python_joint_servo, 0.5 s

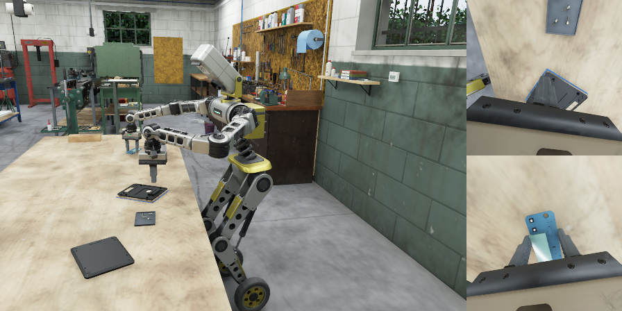R joints 73 61 -85 49 90 -77 -69, 473 -557 795, 0 0 -100, 83 -56 0, 52. L joints 73 45 -70 91 77 -98 112, 489 240 873, 0 0 -100, 94 -35 0, 0. Torso joints 356. Base. Camera 746 1672 1395, -38 -88 -28, -92 39 2
right.servo_j([1.278, 1.073, -1.480, 0.855, 1.574, -1.352, -1.200])
right.gripper.move(0.052)
left.servo_j([1.267, 0.783, -1.225, 1.582, 1.351, -1.706, 1.963])
left.gripper.move(0.000)
torso.move(0.356)
base.move(0.000, 0.000, 0.000)

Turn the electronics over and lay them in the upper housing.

right.servo_j([1.296, 1.096, -1.488, 0.917, 1.538, -1.355, -1.153])
right.gripper.move(0.042)
left.servo_j([1.268, 0.783, -1.221, 1.577, 1.360, -1.709, 1.958])
left.gripper.move(0.040)
